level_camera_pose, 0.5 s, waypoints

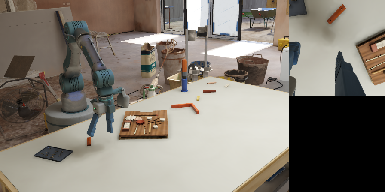R -194 621 1295, 0 100 0, 74 -1 67, 90. Base. Camera 713, -2 34 94, 100 5 0
R452655574500600500574499567090 B500500500

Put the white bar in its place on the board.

R452655574500600500574500567090 B500646499
